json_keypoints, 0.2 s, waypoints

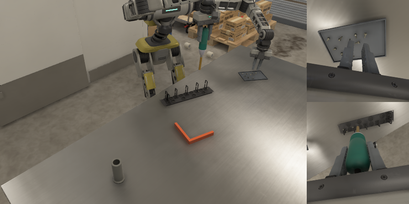R 499 -31 1107, 0 0 -100, 0 -100 0, 36. L 439 420 810, 1 -7 -100, 65 76 -5, 17. Base. Camera 1400 -678 1590, -72 32 -62, 40 92 0
{"right": {"points": [498.8, -30.7, 1226.9, 498.7, -2.6, 1106.8, 498.8, -58.9, 1106.9]}, "left": {"points": [438.6, 428.0, 930.2, 451.5, 434.1, 809.6, 427.4, 406.1, 811.3]}, "base": [0.0, 0.0, 0.000]}

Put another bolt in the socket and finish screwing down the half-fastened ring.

{"right": {"points": [498.4, -30.5, 1228.1, 498.4, -7.6, 1108.0, 498.5, -53.7, 1108.1]}, "left": {"points": [439.2, 436.1, 929.5, 448.3, 449.0, 809.3, 430.7, 420.0, 809.6]}}
